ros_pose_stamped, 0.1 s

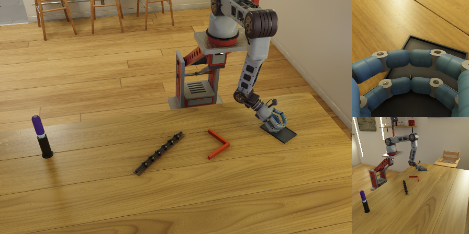R 708 162 22, 53 67 -52, 78 -63 0, 0, tips 18 -7 130, 18 6 130, -18 7 130, -18 -7 130. Base. Camera 1802 -615 1125, -75 17 -64, 22 98 1
pose: {position: {x: 0.7080, y: 0.1616, z: 0.0223}, orientation: {x: -0.786, y: -0.377, z: -0.442, w: 0.212}}
gripper: {position: 0.0000}
thumb: {thumb_x: 0.0184, thumb_y: -0.0072, thumb_z: 0.1305}
index: {index_x: 0.0184, index_y: 0.0056, index_z: 0.1302}
middle: {middle_x: -0.0184, middle_y: 0.0072, middle_z: 0.1304}
ring: {ring_x: -0.0184, ring_y: -0.0068, ring_z: 0.1304}
base: {forward: 0.0000, left: 0.0000, turn_left: 0.000}

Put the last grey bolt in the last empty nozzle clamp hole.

pose: {position: {x: 0.7081, y: 0.1616, z: 0.0231}, orientation: {x: -0.786, y: -0.377, z: -0.442, w: 0.212}}
thumb: {thumb_x: 0.0184, thumb_y: -0.0055, thumb_z: 0.1298}
index: {index_x: 0.0184, index_y: 0.0016, index_z: 0.1282}
middle: {middle_x: -0.0184, middle_y: 0.0032, middle_z: 0.1284}
ring: {ring_x: -0.0184, ring_y: -0.0036, ring_z: 0.1284}
base: {forward: 0.0000, left: -0.0002, turn_left: 0.000}
